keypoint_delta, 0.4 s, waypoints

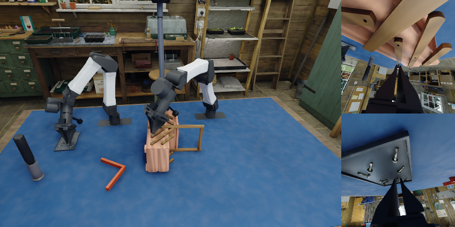R -514 728 814, 2 76 -65, 100 0 3, 12. L -62 563 706, -52 75 -41, 63 1 -78, 6. Camera 744, 1 55 83, 100 -2 0

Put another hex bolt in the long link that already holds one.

R499501499510498499486498498 L500505500496500504504500495
